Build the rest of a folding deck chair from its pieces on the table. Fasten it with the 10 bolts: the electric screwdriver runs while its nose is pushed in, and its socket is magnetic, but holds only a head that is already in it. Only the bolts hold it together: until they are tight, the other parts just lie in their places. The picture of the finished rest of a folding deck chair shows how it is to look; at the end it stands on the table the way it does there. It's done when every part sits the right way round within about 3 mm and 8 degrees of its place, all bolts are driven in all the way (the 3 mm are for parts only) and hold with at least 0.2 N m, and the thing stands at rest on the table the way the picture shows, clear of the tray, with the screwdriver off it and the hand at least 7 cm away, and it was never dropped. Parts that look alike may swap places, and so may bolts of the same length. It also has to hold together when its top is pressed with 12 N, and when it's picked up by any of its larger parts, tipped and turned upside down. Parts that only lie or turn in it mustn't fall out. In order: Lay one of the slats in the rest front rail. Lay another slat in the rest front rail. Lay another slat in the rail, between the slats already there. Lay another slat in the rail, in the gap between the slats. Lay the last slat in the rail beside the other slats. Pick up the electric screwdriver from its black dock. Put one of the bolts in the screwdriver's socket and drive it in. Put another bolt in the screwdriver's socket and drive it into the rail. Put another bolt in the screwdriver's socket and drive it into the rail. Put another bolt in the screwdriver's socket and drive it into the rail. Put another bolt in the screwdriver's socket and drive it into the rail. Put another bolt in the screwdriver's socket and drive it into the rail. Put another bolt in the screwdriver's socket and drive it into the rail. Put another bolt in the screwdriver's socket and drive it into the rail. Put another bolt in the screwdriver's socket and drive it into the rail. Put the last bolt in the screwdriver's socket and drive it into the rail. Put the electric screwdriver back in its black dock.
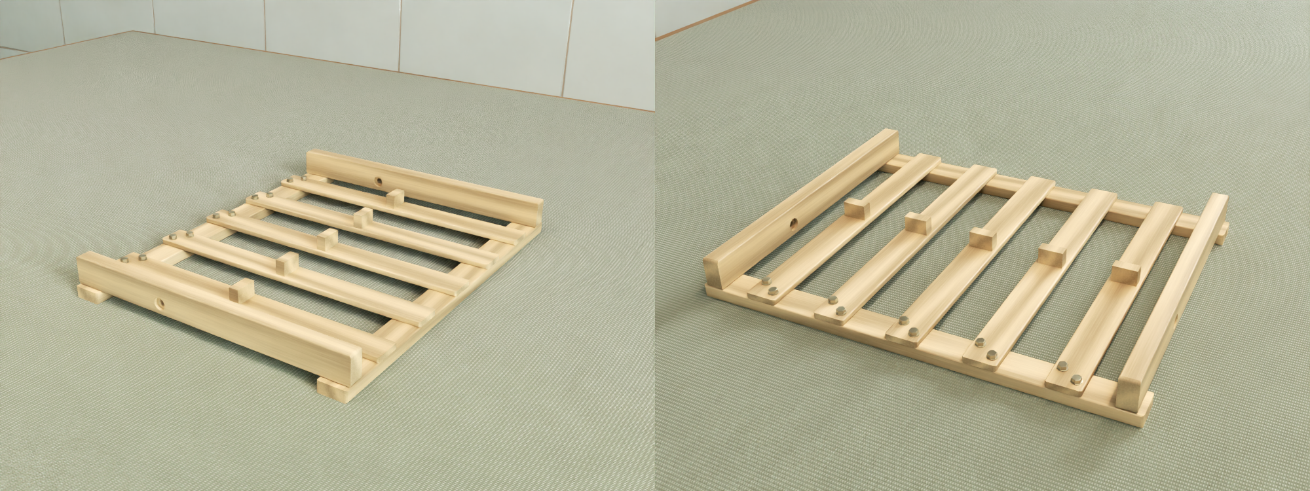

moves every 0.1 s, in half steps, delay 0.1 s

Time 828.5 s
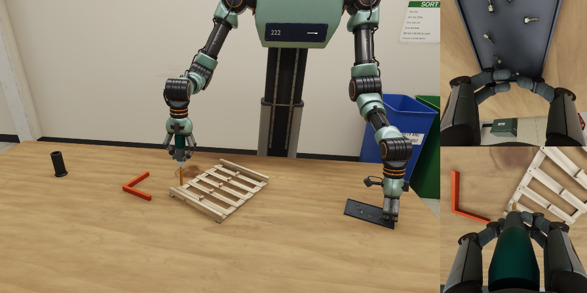C525 R466613471497600500600503492021t500480645i512519646m488517646e480559550 L640649433512598482555508583009t500514629i512487631m488488630e639563518

hold
R500498502
R500498500
hold
R504496499
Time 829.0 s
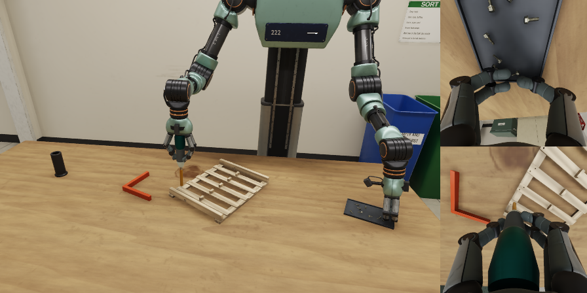C525 R466614471497600500600503492021t500480645i512519646m488517646e480559550 L640649433512598482555508583009t500514629i512487631m488488630e639563518

R504496501
hold
R501496506
hold
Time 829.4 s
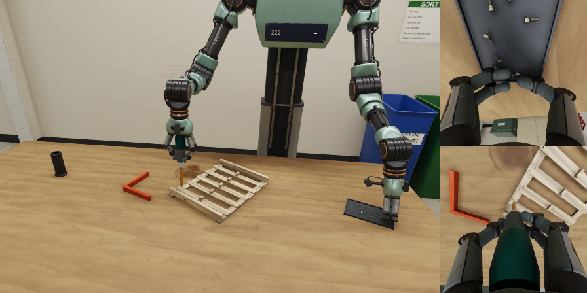C525 R466614471497600500600503492021t500480645i512519646m488517646e480560550 L640649433512598482555508583009t500514629i512487631m488488630e639563518

R498496502
hold
R500498500
R502498502
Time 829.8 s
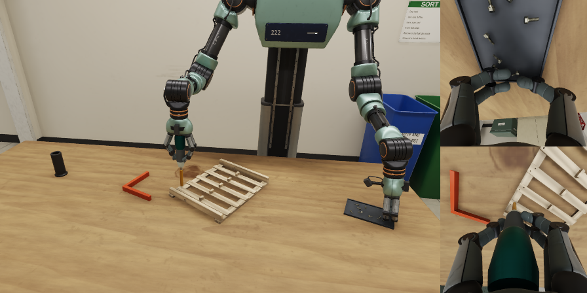C525 R466614471497600500600503492021t500480645i512519646m488517646e480559550 L640649433512598482555508583009t500514629i512487631m488488630e639563518

hold
hold
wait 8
R500500502t500517493i500485494m500488495
R500512502t500512496i500489496m500491497
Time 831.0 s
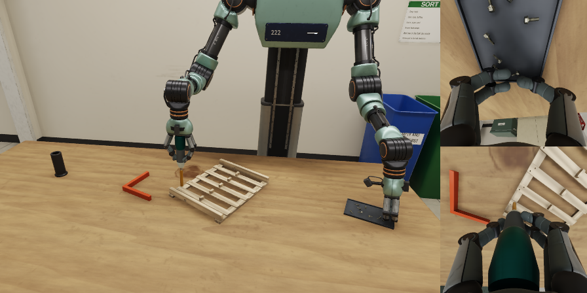C525 R466614471497600500600503492021t500480645i512519646m488517646e480559550 L640649433512598482555508583009t500514629i512487631m488488630e639563518

R502522502t500509498i500491497m500494498
R502526502t500507498i500493498m500495498
R501524504t500506499i500494499m500497499
R501522506t500505499i500495499
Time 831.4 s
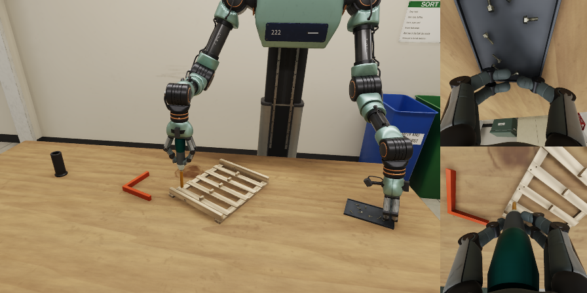C525 R466617470497600499600503492022t500479645i512519646m488517646e481560549 L641649433512598482555508583009t500514629i512487631m488488630e639563517

R499522504t500506498i500497500m500499500
Rt500505498i500498500
hold
Rm500499500
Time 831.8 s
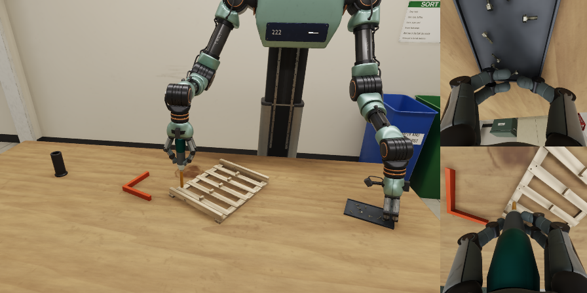C525 R466617470497600499600503492023t500479645i512520646m488518645e482560549 L641650433512598482555509583009t500514629i512487631m488488630e639563517

R499518508t500504499
R499516508t500508498i500495499m500497500
R499512506t500515495i500489497m500491498
Rt500523491i500483495m500485495
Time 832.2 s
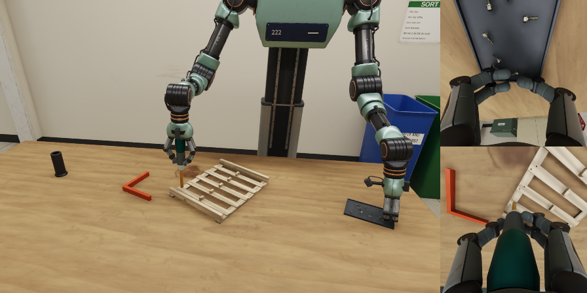C525 R466617470497600499600503492023t500479645i512520646m488518646e481560549 L641650433512598482555509583009t500514629i512487631m488488630e639563517

Rt500523490i500482494m500484494
Rt500523490
hold
R501510506
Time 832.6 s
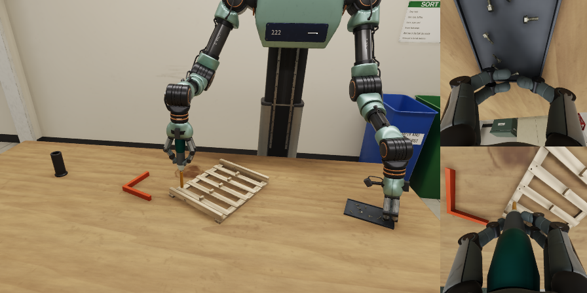C525 R466617470497600499600503492021t500480645i512519646m488517646e481560549 L641649433512598482555508583009t500514629i512487631m488488630e639563517

hold
hold
L500500502
L500504502
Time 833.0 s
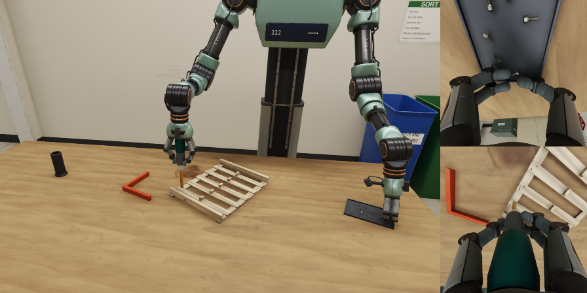C525 R466618470497600499600503492021t500480645i512519646m488517646e481560549 L641649433512598482555508583009t500514629i512487631m488488630e639563517

hold
L498504500
hold
L500504502t500495501i500504501m500504501
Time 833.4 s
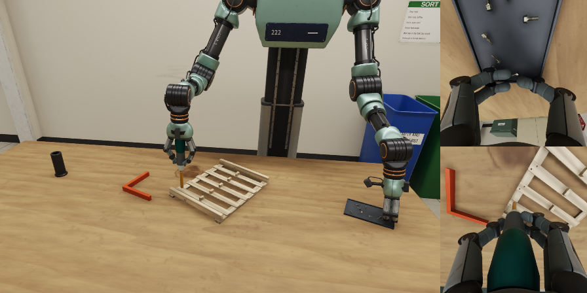C525 R466618470497600499600503492021t500480645i512519646m488517646e481560549 L641650433512598482555509583008t500513629i512488630m488488630e639563517

R501510506
Lt500495501i500504501m500504501
Lt500496500i500504501m500505500
Lt500496500i500504501
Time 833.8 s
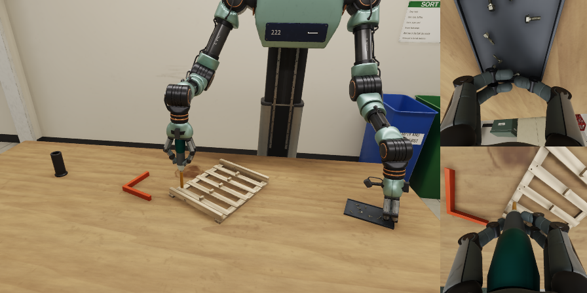C525 R466618470497600499600503492021t500480645i512519646m488517646e481560549 L640650432512598481555509583000t500509630i512492630m488492630e639563517

Lt500499499i500501500m500501500
Lt500498498i500502499m500502499
Lt500496496i500503498m500503498
R501510504 Lt500497498i500502499m500502499
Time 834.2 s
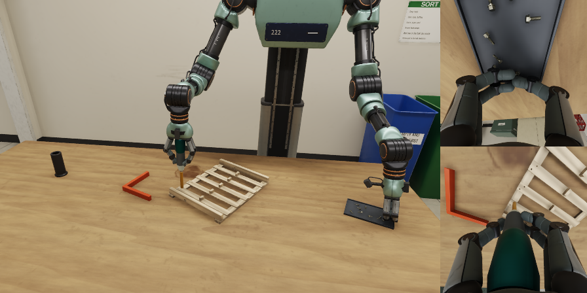C525 R466618470497600499600503492021t500480645i512519646m488517646e481560550 L640650432512598482555509583000t500506629i512494630m488495630e639563517

L501502504t500499499i500501500m500501500
Lt500499500
hold
hold
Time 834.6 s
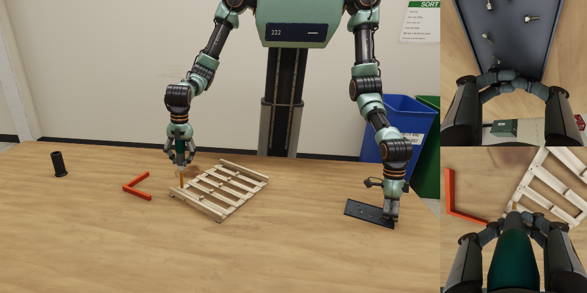C525 R466618470497600499600503492021t500480645i512519646m488517646e482560549 L641650433512598482555509583000t500505628i512495629m488496629e639563517

hold
hold
R501510506
hold
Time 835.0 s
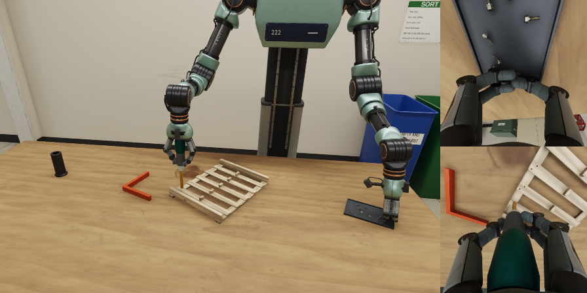C525 R466618470497600499600503492021t500480645i512519646m488517646e482560549 L641650433512598482555509583000t500505628i512495629m488496629e639563517

hold
hold
hold
hold
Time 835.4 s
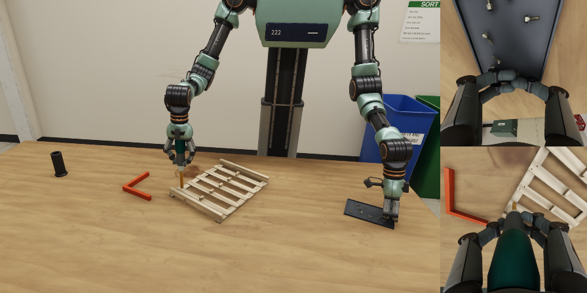C525 R466618470497600499600503492021t500480645i512519646m488517646e481560549 L641650433512598482555509583000t500505628i512495629m488496629e639563517

hold
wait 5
L500500502
L500496502
L498490502
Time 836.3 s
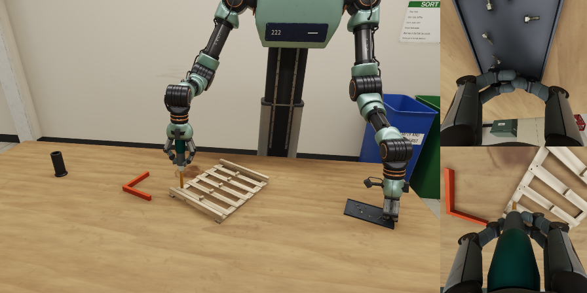C525 R466618470497600499600503492021t500480645i512519646m488517646e481560549 L641650433512598482555509583000t500505628i512495629m488496629e639563517

L498484502
L498480500
L500478500
L490474502503494504500
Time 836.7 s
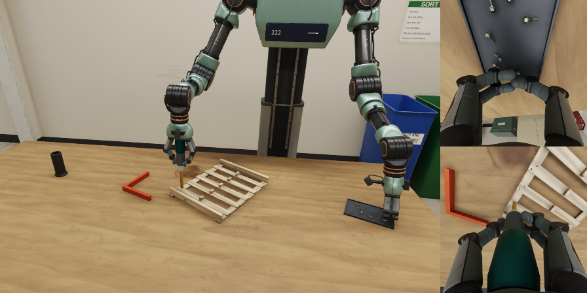C525 R466618470497600499600503492021t500480645i512519646m488517646e481560549 L641648433512598482555509583000t500505628i512495629m488495629e639563518

L476470504504486512500
L450472504504474522500
L428478506507462533500
L408482505513452540500
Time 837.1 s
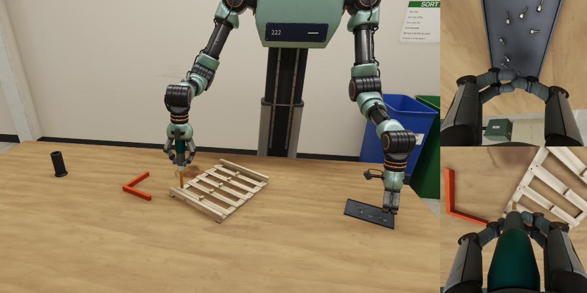C525 R466618470497600499600503492021t500480645i512519646m488517646e482560549 L637643433508598484550510586000t500505628i512495629m488495629e639564519

L403482504517448544500
L400484506519448543500
L402484508523450543500
L400484508527448542500
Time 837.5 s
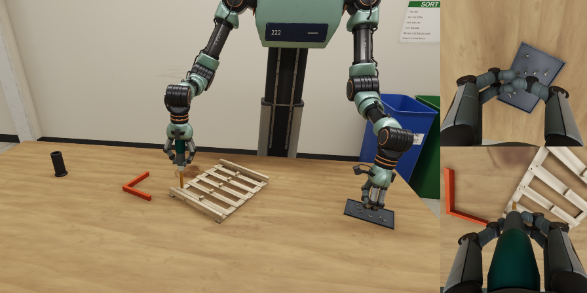C525 R466618470497600499600503492021t500480645i512519646m488517646e482560549 L616639434481598493510509599000t500505628i512495629m488495629e636563516

L400484506531450542500
L404488507534454537500
L402486506539454538500
L404486505542456536500
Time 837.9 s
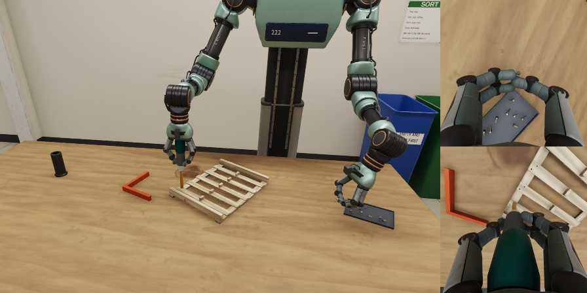C525 R466618470497600499600503492021t500480645i512519646m488517646e482560549 L595636435455589502475486596000t500505628i512495629m488495629e631561511

L408488507542460534500
L424490506535468527500i500501500
L446492505525478518500
L470494503516488510500
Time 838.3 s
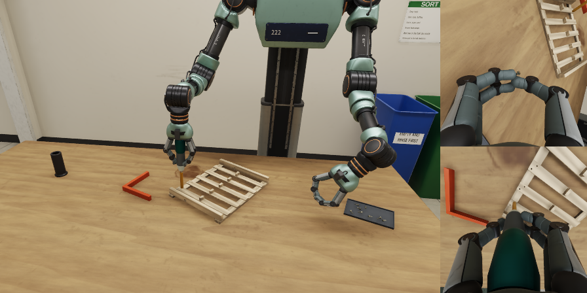C525 R466618470497600499600503492021t500480645i512519646m488517646e482560549 L577634436434575509457453577000t500505628i512495629m488495629e626557504

L488496502
L498498502
hold
hold
